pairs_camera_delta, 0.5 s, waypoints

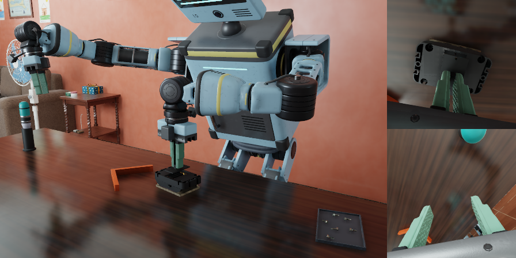R -548 -138 1279, 17 97 15, -8 -14 99, 60. L -46 96 999, 0 97 24, 72 17 -67, 7. Base. Camera 414, -1 -97 -25

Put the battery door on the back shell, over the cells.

R: position x=-92 y=+0 z=+48 rotation rx=+4.8 ry=-8.1 rz=+8.0 | L: position x=+0 y=+0 z=+0 grip=-7
